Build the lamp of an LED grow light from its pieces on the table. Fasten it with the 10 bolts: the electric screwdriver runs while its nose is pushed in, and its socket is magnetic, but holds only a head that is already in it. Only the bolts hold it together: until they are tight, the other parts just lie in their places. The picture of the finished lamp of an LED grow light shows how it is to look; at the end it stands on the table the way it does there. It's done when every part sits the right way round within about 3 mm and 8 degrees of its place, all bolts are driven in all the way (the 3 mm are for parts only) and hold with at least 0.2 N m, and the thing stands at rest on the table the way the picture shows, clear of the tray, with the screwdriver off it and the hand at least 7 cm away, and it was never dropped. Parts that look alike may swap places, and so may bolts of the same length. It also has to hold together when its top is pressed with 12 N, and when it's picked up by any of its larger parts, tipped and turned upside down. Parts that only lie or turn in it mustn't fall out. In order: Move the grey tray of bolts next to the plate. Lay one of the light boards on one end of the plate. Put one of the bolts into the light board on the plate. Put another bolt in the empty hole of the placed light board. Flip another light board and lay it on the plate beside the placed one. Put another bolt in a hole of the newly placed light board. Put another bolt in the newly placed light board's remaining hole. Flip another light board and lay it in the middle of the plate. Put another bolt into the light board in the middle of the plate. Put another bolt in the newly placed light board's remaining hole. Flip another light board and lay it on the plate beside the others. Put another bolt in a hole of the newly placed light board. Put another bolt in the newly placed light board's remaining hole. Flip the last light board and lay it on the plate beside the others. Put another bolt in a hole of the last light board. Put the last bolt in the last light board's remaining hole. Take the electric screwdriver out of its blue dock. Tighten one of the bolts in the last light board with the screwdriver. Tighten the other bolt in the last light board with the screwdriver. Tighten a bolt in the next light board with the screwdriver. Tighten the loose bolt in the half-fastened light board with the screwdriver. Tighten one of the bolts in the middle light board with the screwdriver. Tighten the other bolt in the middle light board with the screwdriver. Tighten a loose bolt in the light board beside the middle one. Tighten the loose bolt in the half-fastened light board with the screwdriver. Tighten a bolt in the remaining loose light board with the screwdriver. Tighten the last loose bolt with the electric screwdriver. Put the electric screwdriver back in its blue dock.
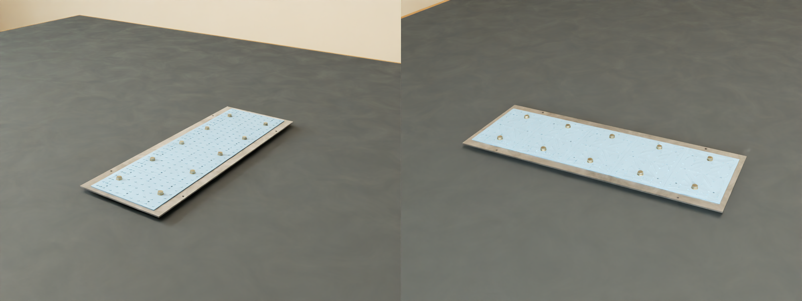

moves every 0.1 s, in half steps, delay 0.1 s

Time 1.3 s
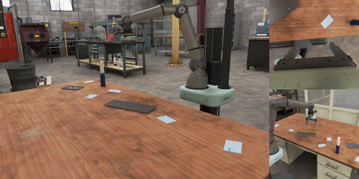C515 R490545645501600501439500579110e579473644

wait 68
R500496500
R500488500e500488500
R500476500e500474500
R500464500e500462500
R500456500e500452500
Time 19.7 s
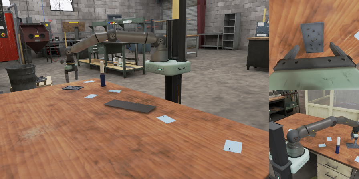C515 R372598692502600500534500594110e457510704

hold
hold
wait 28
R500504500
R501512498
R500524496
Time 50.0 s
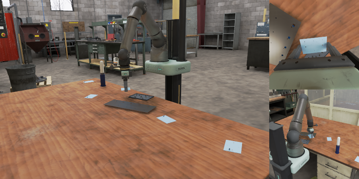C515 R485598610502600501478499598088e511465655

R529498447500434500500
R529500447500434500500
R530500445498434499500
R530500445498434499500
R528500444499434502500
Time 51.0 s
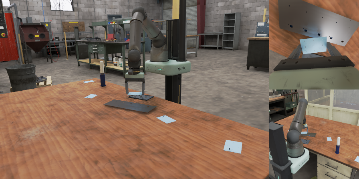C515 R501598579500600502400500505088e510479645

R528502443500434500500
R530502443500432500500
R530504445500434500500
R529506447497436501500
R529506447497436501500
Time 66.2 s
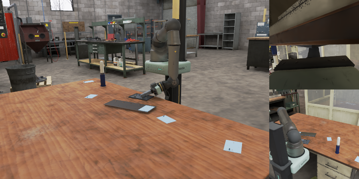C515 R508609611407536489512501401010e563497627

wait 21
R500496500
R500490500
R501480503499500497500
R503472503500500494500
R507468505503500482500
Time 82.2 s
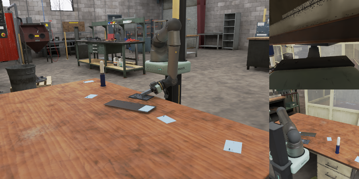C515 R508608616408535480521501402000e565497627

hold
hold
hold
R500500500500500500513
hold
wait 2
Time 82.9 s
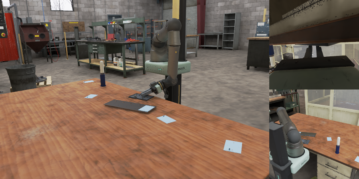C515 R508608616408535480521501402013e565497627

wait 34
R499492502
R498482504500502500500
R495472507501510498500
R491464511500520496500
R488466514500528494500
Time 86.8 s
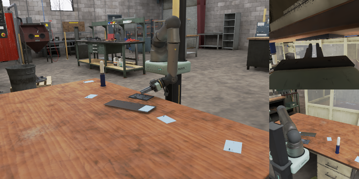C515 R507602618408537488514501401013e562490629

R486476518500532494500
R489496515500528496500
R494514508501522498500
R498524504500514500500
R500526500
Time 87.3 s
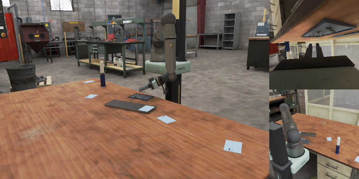C515 R505602621409540509491501400013e556489629

R500522500
R500514500
R499508502
hold
hold
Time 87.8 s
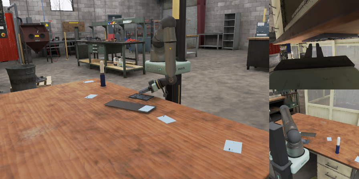C515 R505606621409540509490501400013e556493628

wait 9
R501502498
R501506498
R500508500500502500500
R501510498
R501508498
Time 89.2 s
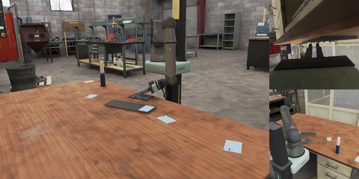C515 R505608621409540510490501401013e556494627

R500506500
hold
hold
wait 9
R500500500502500501497
hold
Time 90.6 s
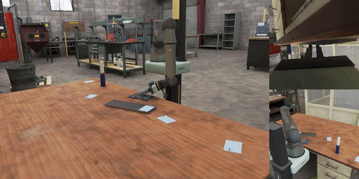C515 R505608621409539510490501401012e556495627

R500500500500500500497
hold
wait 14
R500498500500500500497
R500496500
R500492500
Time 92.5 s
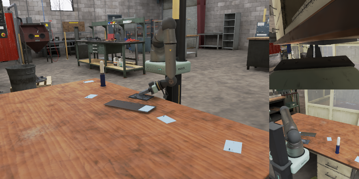C515 R505608621409539510490502401005e556495627

R500484500500500500504
R501474498501500498500
R501464492500500496500
R500460480498498488500
R501464461498496480500
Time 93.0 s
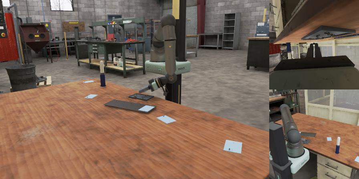C515 R505601619410542510490502401005e554485631

R501474440499496471500
R497486420498494462500
R494492406497492455500
R497494403496492453500
R502496403496492453500
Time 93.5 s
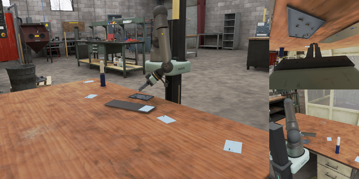C515 R505596599428570505496503400005e538474638

R502498403498490454500
R503502404499490452500
R505506405499492450500
R507508405501492451500
R508510404500492452500
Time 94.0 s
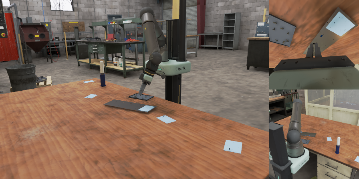C515 R506597572466594500505502400005e516483639

R509510406500492452500
R510514415501492455500
R510520428502494464500
R509528447503496473500
R506532466501498483500
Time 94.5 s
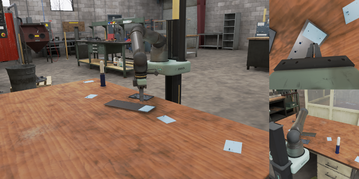C515 R509600549505600502512501401005e509512632

R503530484499498491500
R500524494
R501516498
R502510501
hold
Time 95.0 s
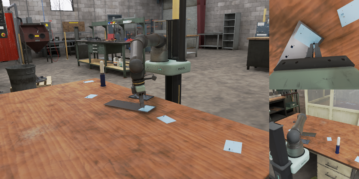C515 R509606546511599502513500401005e512520631

R500500500
hold
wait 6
R500502500
R500504500
R500506500
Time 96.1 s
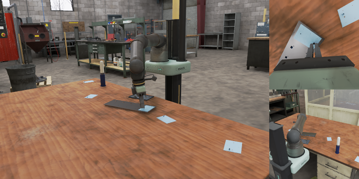C515 R509607546511599502513500401005e512521631

R500506500
R500506500
R500504500
R500504500
R500506500
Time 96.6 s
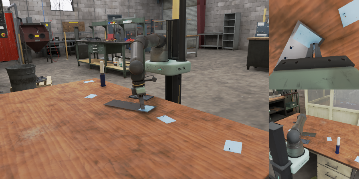C515 R509608546511599502513500401005e512522630

R500506500
R500504500
hold
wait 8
R500502500
R498504499
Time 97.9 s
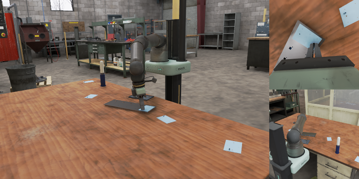C515 R509609546511599502513500401005e512522630

R498504499
R498504499
R499504497500494500500
R501504498499482502500
R501504498499468502500
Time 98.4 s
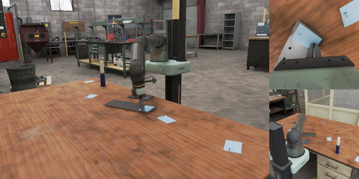C515 R509610546511599502517500401005e513524630

R502504501500454500500
R503504499500446500500
R503504499502442501500
R502504496502446501500
R501504498500458500500
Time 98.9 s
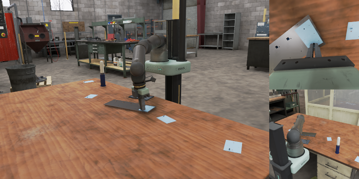C515 R509610545509599507559501420005e522533627

R501502498499478502500
R501502498499504502500
R500502500500528500500
R498504504501546498500
R498504506500556500500
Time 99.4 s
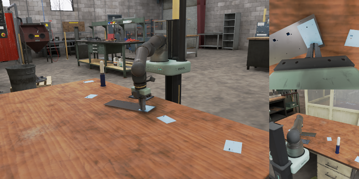C515 R509610545509599507559501419005e519531628

R498504506500558500500
R500504506500558500500
R500504504500558500500
R502504505501558498500
R502504505501558498500
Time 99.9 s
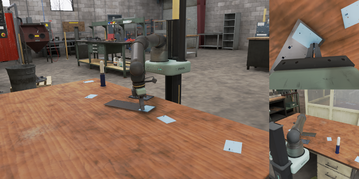C515 R509610546511599500506500400005e511520631

R502504505501558498500
R502504505501558498500
R503504503502558501500
R505504504502558501500
R506504502501558498500
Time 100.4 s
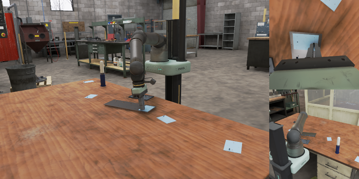C515 R509610547509599494452499413005e509511633

R506504502501558498500e504482502
R506504500500558500500
R506504500500558500500
R504504500501556498500
R504504500501556498500
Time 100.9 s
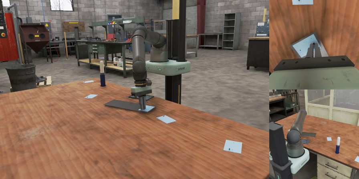C515 R510610548505599490412499452005e512505633

R504504500500558500500
R504504500500558500500
R505504498500558500500
R505504498500558500500
R503504497500552500500
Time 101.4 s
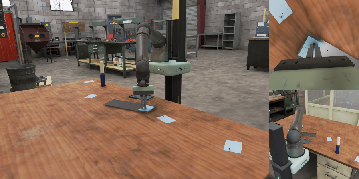C515 R511610548498599488400499507005e520501631

R503502497500540500500
R501500498500526500500
R501500498500512500500
R501498498
hold
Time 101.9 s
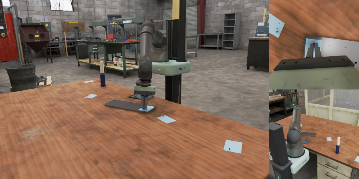C515 R512610548495599489406499534005e524500630

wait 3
R501498498498500499500
R501498498498500499514
R501498498500500500508
R500500500500500500500
hold
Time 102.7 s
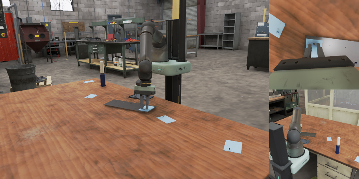C515 R512609548495599489406499534013e524500630

R499498502
R500492500
R500486500
R500482500
R500480500
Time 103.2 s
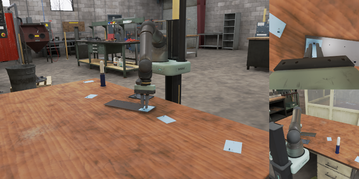C515 R512607548496599489406500534013e524498630

R500484500
R500492500
hold
hold
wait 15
R499492502
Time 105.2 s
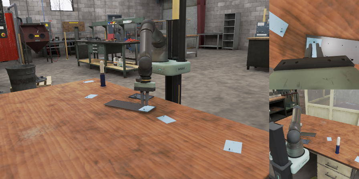C515 R512605548496599489406500534013e524497631

R498482504503500499500
R498476514511502494500
R496476531524504490500
R492478551537506485500
R490480570548510479500
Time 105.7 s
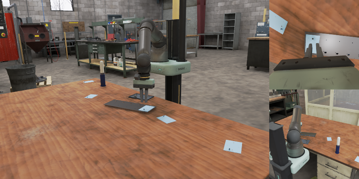C515 R511599553501600502407500536013e521497631

R486482581552516474500
R485486587553522472500
R485492593548530473500
R484494595542538472500
R484496595536546472500
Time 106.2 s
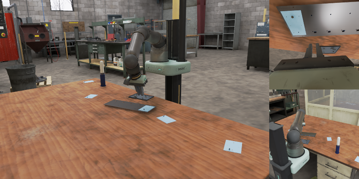C515 R508595576530586542417502556013e510507633

R487502592529552471500
R490502585525556471500
R491502572518560473500e416478565
R489504563513562475500
R484504558510562476500
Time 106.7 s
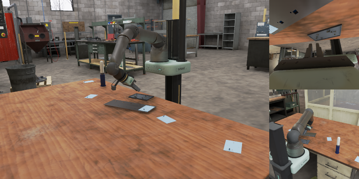C515 R505595599571563532457503590013e489501649

R485504550505564478500
R489506543502564479500
R488508538500564480500
R483510536497566481500
R481510535496562483500
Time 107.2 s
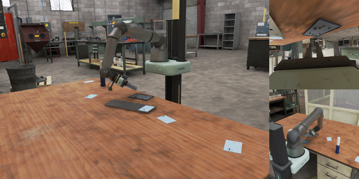C515 R502596611587546483517503598013e471496673

R484512532497554486500
R488520523498540488500
R490528513499526493500
R495532507500514496500
R498530504
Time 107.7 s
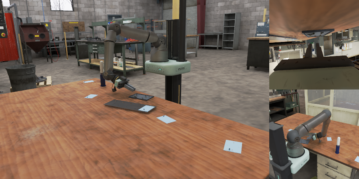C515 R498602617578536449554501584013e463501688

R498524504
R501516503
R501508503
hold
hold
